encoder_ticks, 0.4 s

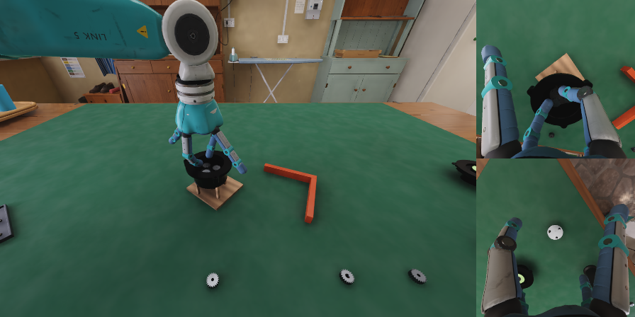R joints 66 111 -105 98 -72 51 80, 269 -645 111, 0 0 -100, -2 100 0, 126, tips 0 -70 124, 93 0 112, 0 70 124, -92 0 112. L joints 72 24 -72 84 -110 87 39, 467 50 90, 6 2 -100, 83 -56 4, 17, tips 0 15 123, 93 0 111, 0 -15 123, -95 0 110. Torso joints 447. Base. Head -3 35. Camera 164 -5 297, 82 -5 -58, -6 -100 0
2804,3313,851,3159,1227,2625,2957,126,0,-70,124,93,0,112,0,70,124,-92,0,112,2868,2317,1230,3008,796,3036,2496,17,0,15,123,93,0,111,0,-15,123,-95,0,110,447,0,0,2048,2010,2447

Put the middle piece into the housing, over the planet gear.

2804,3312,851,3159,1227,2625,2957,49,0,-39,126,88,0,116,0,23,125,-87,0,116,2866,2316,1228,3005,794,3032,2495,17,0,16,123,96,0,108,0,-16,123,-97,0,108,447,0,0,2048,2011,2447
